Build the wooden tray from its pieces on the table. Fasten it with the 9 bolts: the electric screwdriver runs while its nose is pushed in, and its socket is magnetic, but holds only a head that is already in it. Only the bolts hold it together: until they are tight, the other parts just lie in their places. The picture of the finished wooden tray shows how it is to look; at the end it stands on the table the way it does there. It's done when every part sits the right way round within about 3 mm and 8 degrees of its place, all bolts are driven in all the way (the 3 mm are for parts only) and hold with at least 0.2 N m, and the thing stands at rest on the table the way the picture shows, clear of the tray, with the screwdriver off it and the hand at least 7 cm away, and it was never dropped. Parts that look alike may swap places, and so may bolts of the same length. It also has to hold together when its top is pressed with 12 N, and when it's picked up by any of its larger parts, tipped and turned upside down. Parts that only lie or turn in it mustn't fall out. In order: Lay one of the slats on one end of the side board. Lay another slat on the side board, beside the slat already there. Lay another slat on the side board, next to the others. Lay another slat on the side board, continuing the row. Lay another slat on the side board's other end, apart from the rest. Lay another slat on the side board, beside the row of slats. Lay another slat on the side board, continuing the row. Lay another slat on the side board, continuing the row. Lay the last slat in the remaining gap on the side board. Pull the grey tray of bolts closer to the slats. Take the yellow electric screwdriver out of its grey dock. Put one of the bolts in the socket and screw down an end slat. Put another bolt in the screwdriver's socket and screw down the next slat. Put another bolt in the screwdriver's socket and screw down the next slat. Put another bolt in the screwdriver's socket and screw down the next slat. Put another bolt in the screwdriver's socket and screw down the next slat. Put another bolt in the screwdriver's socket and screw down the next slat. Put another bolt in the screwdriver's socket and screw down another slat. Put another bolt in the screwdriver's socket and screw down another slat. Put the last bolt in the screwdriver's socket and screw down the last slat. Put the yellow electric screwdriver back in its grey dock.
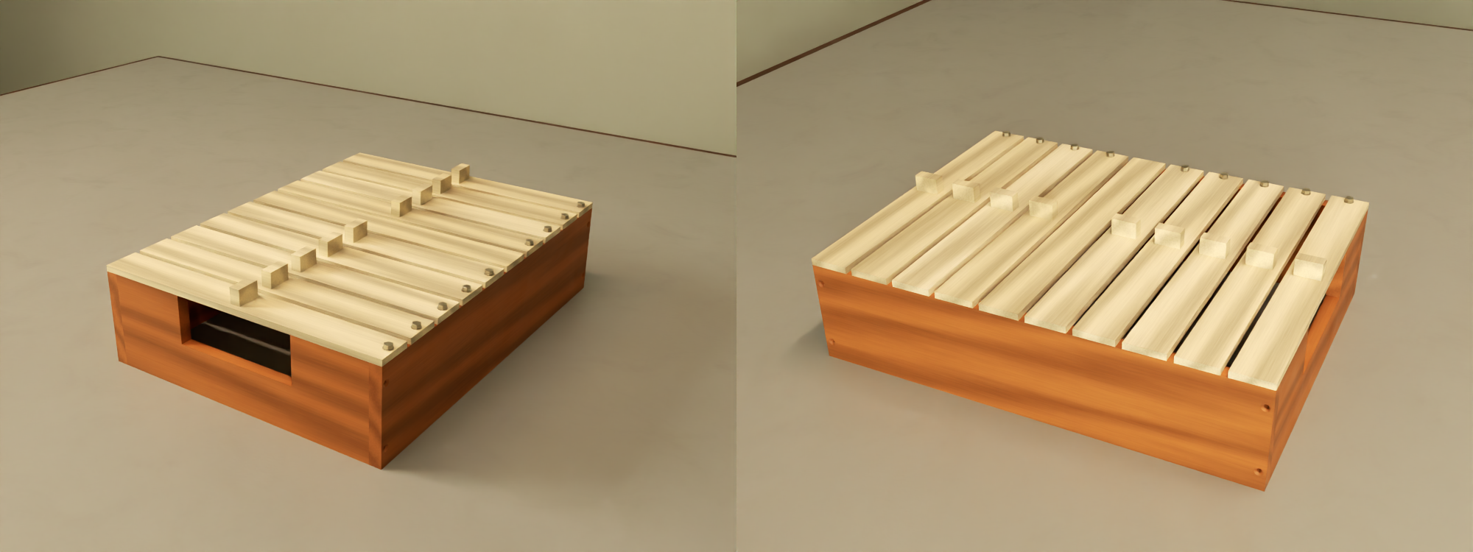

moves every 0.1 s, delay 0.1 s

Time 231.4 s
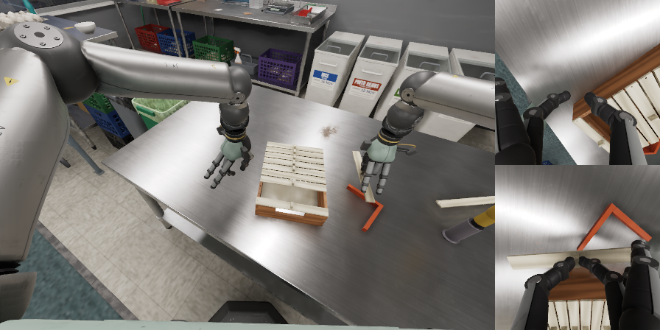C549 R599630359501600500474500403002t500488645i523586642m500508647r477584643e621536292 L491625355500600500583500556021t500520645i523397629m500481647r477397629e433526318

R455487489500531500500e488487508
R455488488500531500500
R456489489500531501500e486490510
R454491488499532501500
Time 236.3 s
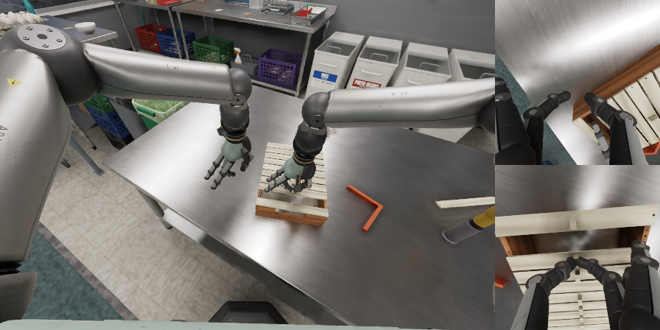C549 R539635344498600500402498518000t500490644i523586642m500504645r477584643e598534309 L492626355500600500583500556021t500520645i523397629m500481647r477397629e434526317

hold
R499499500
hold
R499500499t500509496m500485492
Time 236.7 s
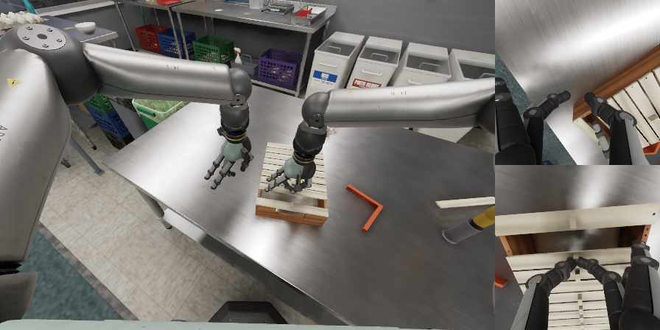C549 R539636344499600500402499519000t500490644i523586642m500504645r477584643e597534309 L492626355500600500583500556021t500520645i523397629m500481647r477397629e433526318

Rt500504498m500493497r500502499
R500499499t500499500m500500501r500501500
Rm500501500
Rt500499500
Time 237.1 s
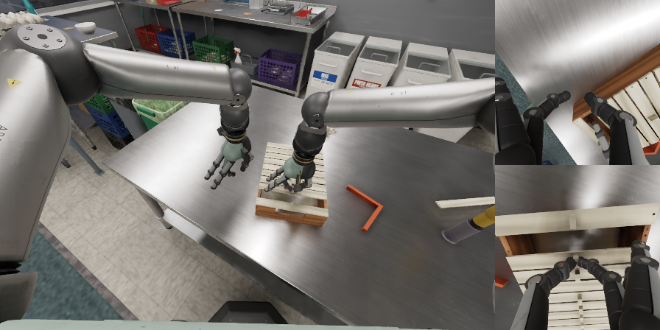C549 R539636344498600500402499519000t500489644i523586642m500506646r477585643e598534309 L492626355500600500583500556021t500520645i523397629m500481647r477397629e434526318

Rt500499500m500500499r500499500
Rt500497500i500503498m500503499r500503498
Rt500493500i500505496m500508500r500506497
Rt500491500i500509494m500509500r500512492
Rt500491501i500510493m500507501r500510493
Rt500492501i500510492r500505496
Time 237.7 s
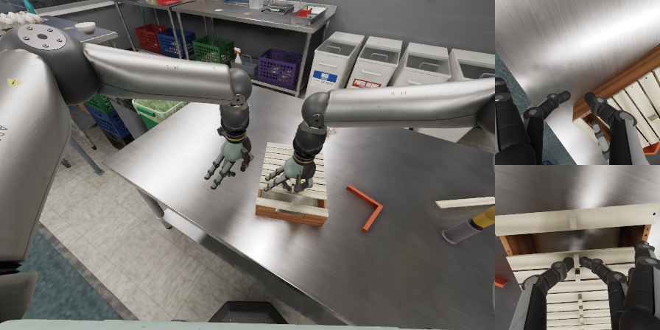C549 R539636344499600500402499519013t500483644i523593637m500514646r477592638e598534309 L492626355500600500583500556021t500520645i523397629m500481647r477397629e433526318

Rr500504496
R500499498i500505495m500501501r500507494
R500496498t500499500m500499500r500507494
R500492499t500503499i500502498m500495498r500504497
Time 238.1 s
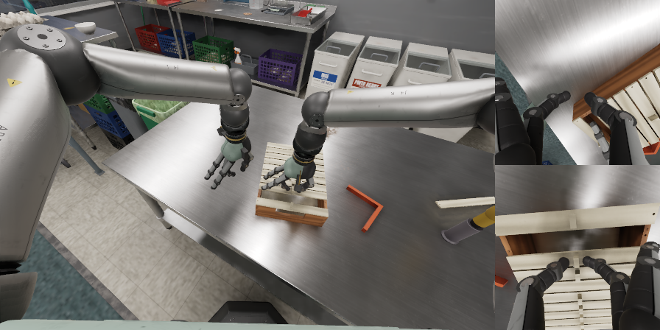C549 R539635344499600500402499518021t500477645i523597634m500516647r477599632e598534309 L492626355500600500583500556021t500520645i523397629m500481647r477397629e434526318

R500485499i500502498m500496498r500501499
R499479499t500503500i500505495m500501500e499487497
R499479499t500501501m500506501r500500499
R499485499t500500501r500503497
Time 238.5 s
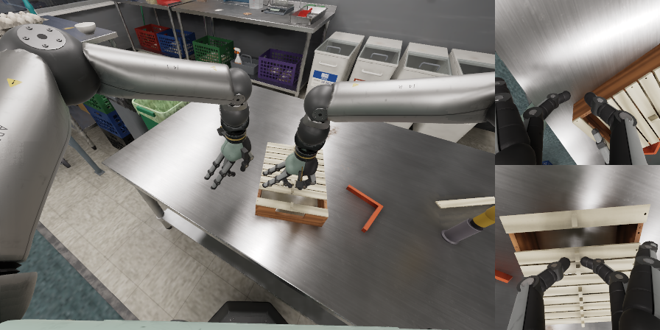C549 R539628344498600500402498519016t500480644i523596635m500514645r477599632e598529307 L492626355500600500583500556021t500520645i523397629m500481647r477397629e433526317

R499491499r500503498
hold
Rr500503497
hold
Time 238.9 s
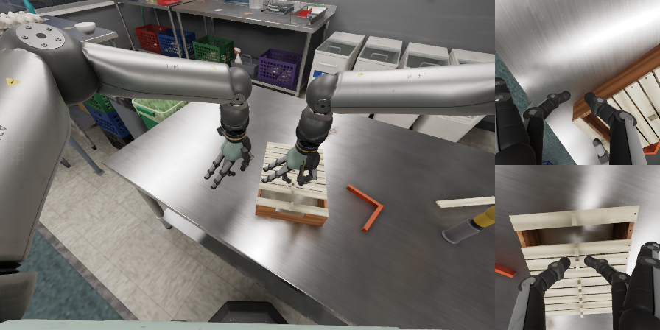C549 R539625344498600500402498519021t500480645i523597634m500518646r477601631e598528307 L492625355500600500583500556021t500520645i523397629m500481647r477397629e433526317

hold
hold
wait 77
R503500501500499500500
R508500503501497499500t500499500m500501500
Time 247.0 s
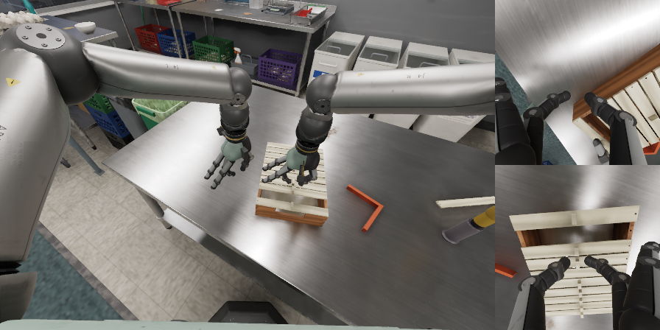C549 R539625344499600500402499518021t500480645i523598634m500518646r477602629e599528307 L492625355500600500583500556021t500520645i523397629m500481647r477397629e433526318

R516501507501494498500t500498500m500502500
R525501511500491498500t500499500m500501500
R534501514500488497500t500497500m500503500
R541500514500486497500t500499500m500501500
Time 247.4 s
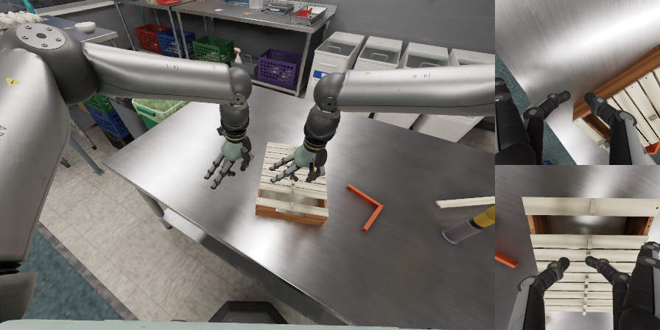C549 R550626349502600500400502505024t500478645i523598634m500520646r477602629e602528305 L492625355500600500583500556021t500520645i523397629m500481647r477397629e433526317

R543500513500485497500t500497500m500503500e510495492
R543502510500486496500t500499500m500501500
R545503509500485496500t500497500m500503500
R546505509500485496500t500499500m500501500
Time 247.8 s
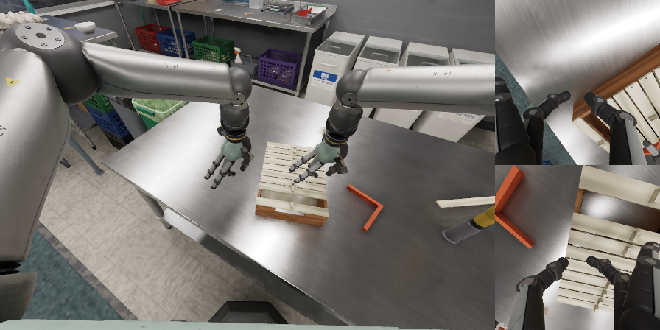C549 R569627354506600501402506483028t500476645i523598634m500522646r477602629e607526301 L492625355500600500583500556021t500520645i523397629m500481647r477397629e433526317

R547504509500485496500t500496500m500504500
R547502507499485495500t500499500m500501500e507498495
R547501506499485495500t500496500m500504500
R546501505499484496500t500499500m500501500
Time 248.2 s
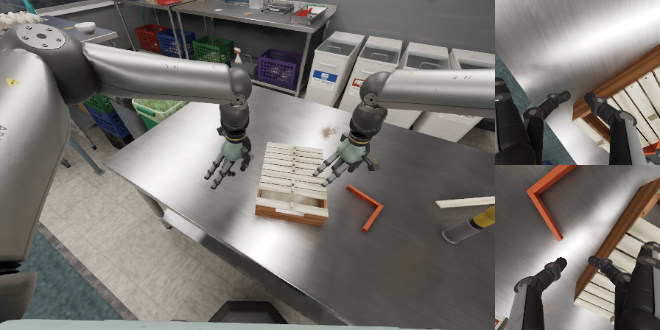C549 R589630358512599502409512461034t500474645i523598634m500525646r477602629e612527297 L491626355500600500583500556021t500520645i523397629m500481647r477397629e433526318

R547502503498484496500t500496500m500504500
R548502503498485496500t500499500m500501500e510510494
R549501502498485495500t500496500m500503500
R550502500498484495500t500499500m500501500
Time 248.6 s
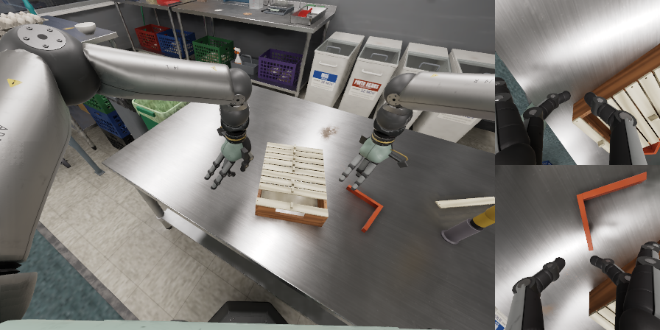C549 R611631360517599501421515441039t500471645i523598634m500528647r477602629e617529294 L491626355500600500583500556021t500520645i523397629m500481647r477397629e433526317

R548502498498484495500t500497500m500503500e511511493
R548503496497484495500
R549504495497484495500e510514493
R548503495497485496500
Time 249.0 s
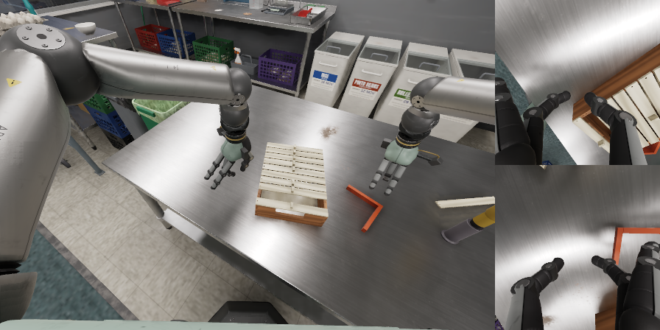C549 R632632359523597502438516423044t500469645i523598634m500530647r477602629e622533290 L491626355500600500583500556021t500520645i523397629m500481647r477397629e433526318

R548503494497485496500e509514494
R547502494497485495500e508515495
R547503491496485495500
R546503491496485496500e505513496
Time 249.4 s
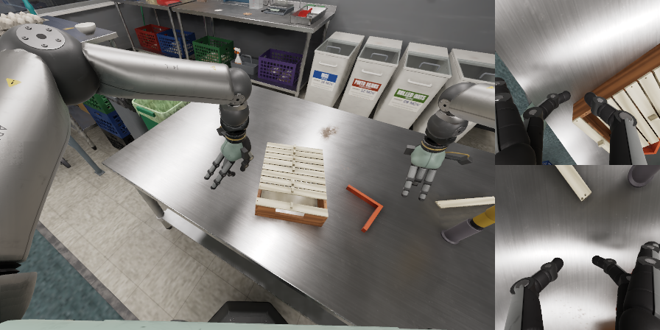C549 R653634357528596502458514410044t500468645i523598634m500531647r477602629e626538286 L491626355500600500583500556021t500520645i523397629m500481647r477397629e433526318

R547502490496485496500
R546502487496485495500e506513495
R545502486496485495500
R543503485496486495500e505515495
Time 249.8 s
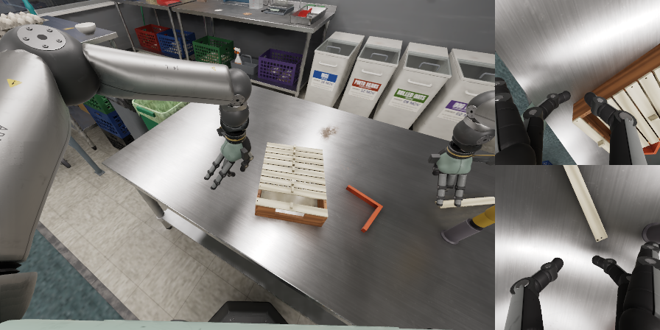C549 R674637352533594503480510403044t500468645i523598634m500531647r477602629e629544283 L491626355500600500583500556021t500520645i523397629m500481647r477397629e433527318

R541503484496486495500
R541502482495486496500e503514496
R537500483496488496500
R533500482496489496500
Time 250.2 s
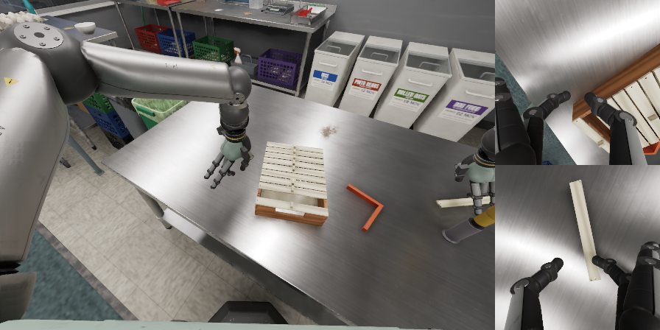C549 R692636345538593504500504400044t500468645i523598634m500531647r477602629e631546280 L491624355500600500583500556021t500520645i523397629m500481647r477397629e432525317

R525498485497491497500
R515499489498494498500
R507499494
R502499497
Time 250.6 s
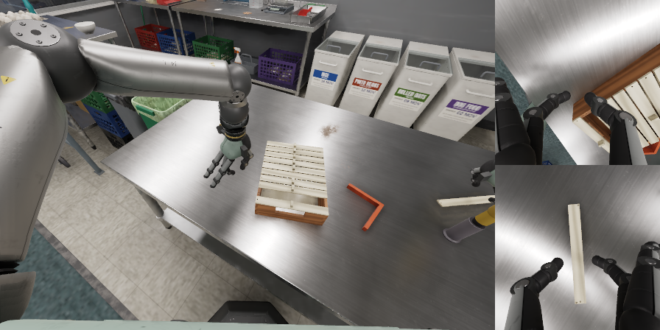C549 R700636341540592504510500400044t500468645i523598634m500531647r477602629e632547279 L491624355500600500583500556021t500520645i523397629m500481647r477397629e432525317

hold
hold
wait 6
R498499499
R499504499500500498500
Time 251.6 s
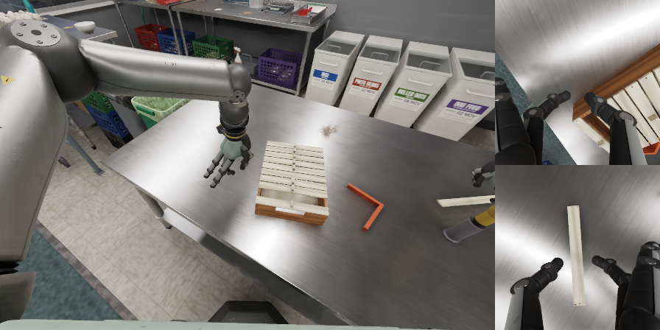C549 R701636341540591504510501400044t500468645i523598634m500531647r477602629e632547279 L491624355500600500583500556021t500520645i523397629m500481647r477397629e433525317

R499511500500500496500
R499520501500500493500e499517502
R498525501501500492500m500499500 Le503501501
R499523500501500493500e498519503
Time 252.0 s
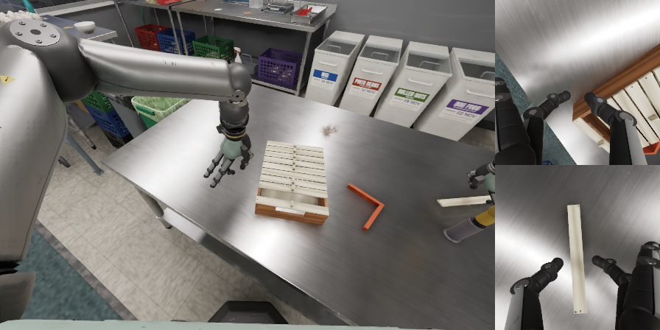C549 R701641342547588504510500400044t500468645i523598634m500531647r477602629e632550279 L491622355500600500583500556021t500520645i523397629m500481647r477397629e433524317

R499517500501500496500t500502500m500498500
R500514496t500504499i500504496m500496499r500499501
R499507500t500506499i500502499m500493499r500495504
R499504499500500499500t500506499i500499501m500492499r500494505
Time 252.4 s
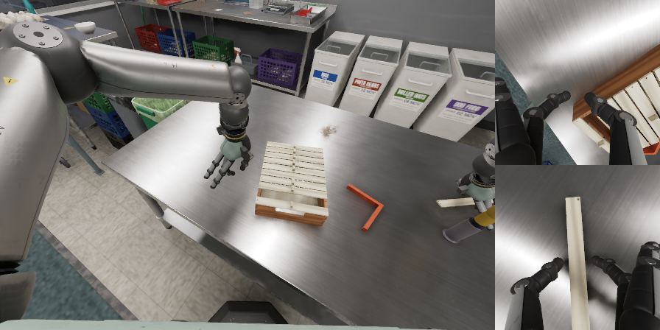C549 R701651342551586505509500400040t500470645i523598634m500528646r477602629e631557279 L491625355500600500583500556021t500520645i523397629m500481647r477397629e433526317

R499503498t500499500i500504496m500501501r500501499
Ri500505496m500504501r500504497
hold
Rt500499500m500500501
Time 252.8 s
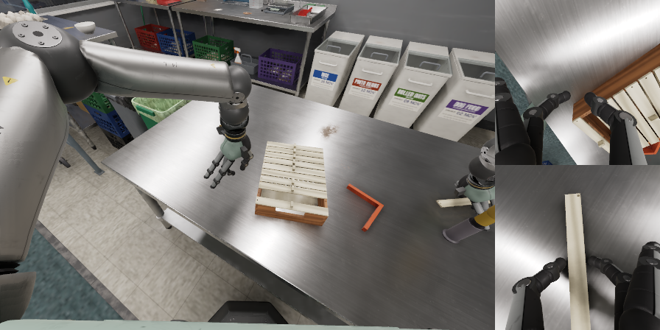C549 R701653342552585504509500400037t500472645i523599632m500527647r477602630e631558280 L491624355500600500583500556021t500520645i523397629m500481647r477397629e433525317

Rt500504500m500495500
hold
R499498499m500494499
Rt500504501m500494500
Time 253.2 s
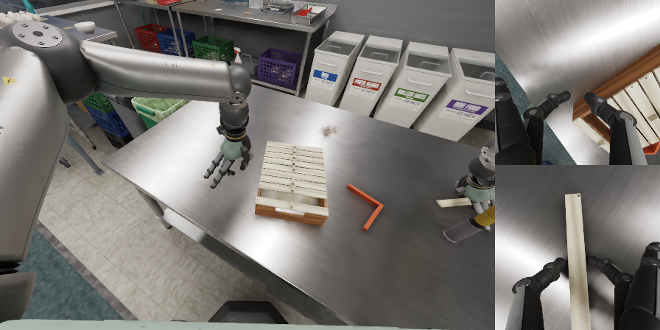C549 R701653342552585505509500400031t500474644i523601631m500523647r477603629e631558280 L491624355500600500583500556021t500520645i523397629m500481647r477397629e433525317

Rt500504500m500495500
Rt500504500m500495500
Rt500502500m500499500
Rt500503499i500501499m500495498r500499501
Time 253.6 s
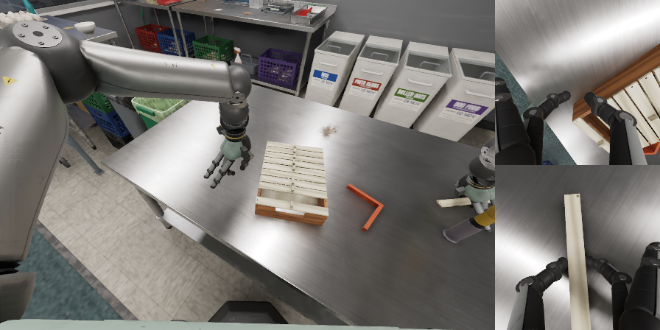C549 R701653342552585505509500400024t500477645i523601631m500519647r477603629e631558280 L491624355500600500583500556021t500520645i523397629m500481647r477397629e433525317

Rt500505498i500498502m500491496r500496504
Ri500495504m500491497r500493506
Rt500506499i500494505r500493506
Ri500494505r500494505
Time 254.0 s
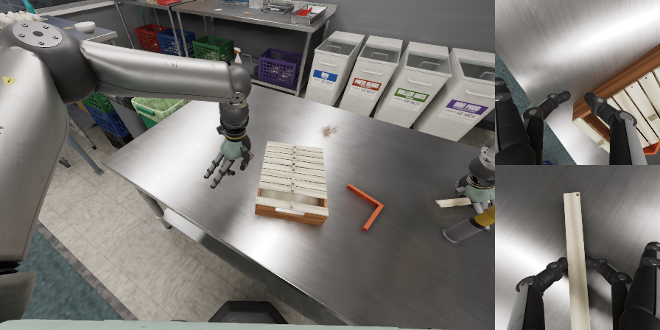C549 R701653342552585505509500400023t500477645i523597634m500518646r477598633e631558280 L491624355500600500583500556021t500520645i523397629m500481647r477397629e433525317

Ri500495504r500495504
hold
Rt500505498r500497502
hold
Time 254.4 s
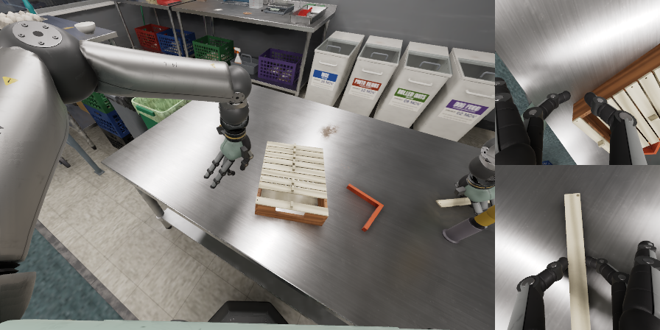C549 R701653342552585505509500400023t500478645i523592638m500518646r477593638e631558280 L491624355500600500583500556021t500520645i523397629m500481647r477397629e433525317

hold
Rr500498501
hold
Rr500497502
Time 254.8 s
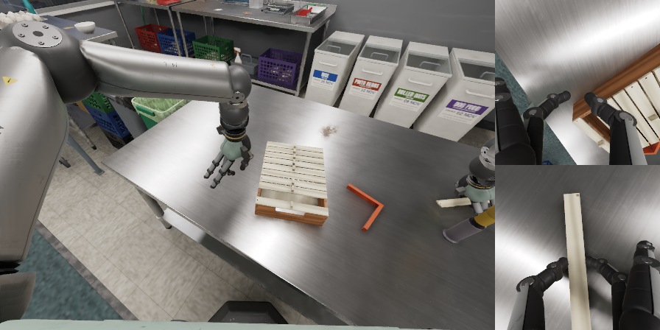C549 R701653342552585505509500400023t500478645i523592638m500518646r477590639e631558280 L491624355500600500583500556021t500520645i523397629m500481647r477397629e433525317

Rr500497502
Rr500497502
Rr500498501
hold
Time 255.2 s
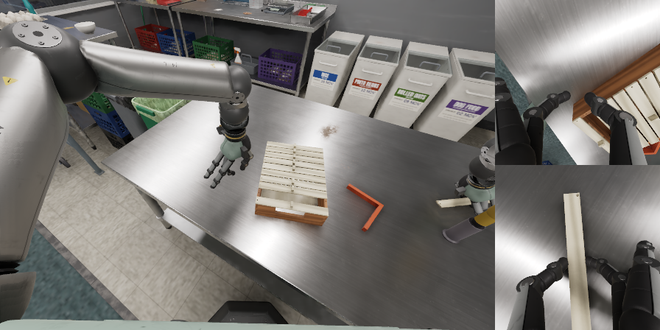C549 R701653342552585504509500400023t500478645i523592638m500518646r477588640e631558280 L491624355500600500583500556021t500520645i523397629m500481647r477397629e433525317

hold
Rr500497501
Rr500497502
Rr500496502
Rr500495502
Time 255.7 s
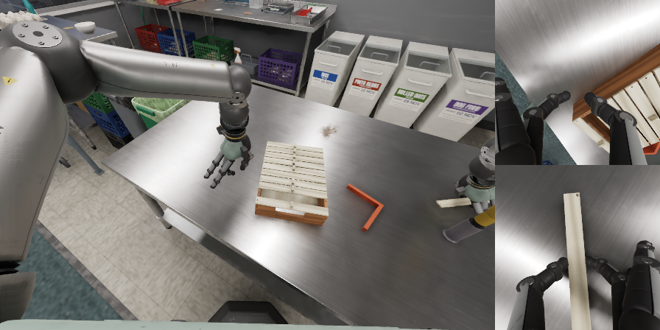C549 R701653342552586504509499400023t500478645i523592638m500518646r477587641e631558280 L491624355500600500583500556021t500520645i523397629m500481647r477397629e433525317

Rr500497502
R499499500r500496502
hold
Rr500497502
Rr500496502
